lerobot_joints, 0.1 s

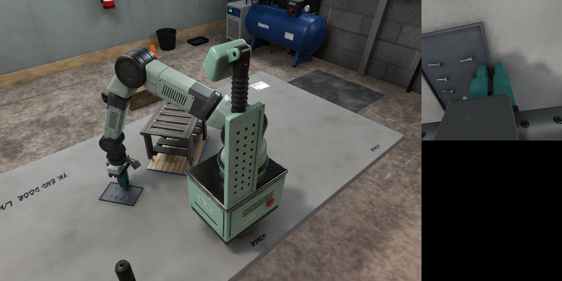R joints -31 60 5 99 -11 21 6, 398 246 776, 0 0 -100, 62 -78 0, 10. Camera -491 473 1644, 63 -48 -61, -62 -79 -2
{"j1.pos": -31.0, "j2.pos": 60.3, "j3.pos": 4.9, "j4.pos": 99.2, "j5.pos": -11.3, "j6.pos": 20.9, "j7.pos": 5.5, "grip.pos": 11}

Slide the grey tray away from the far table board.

{"j1.pos": -31.0, "j2.pos": 60.6, "j3.pos": 4.9, "j4.pos": 99.1, "j5.pos": -11.3, "j6.pos": 20.8, "j7.pos": 5.5, "grip.pos": 0}
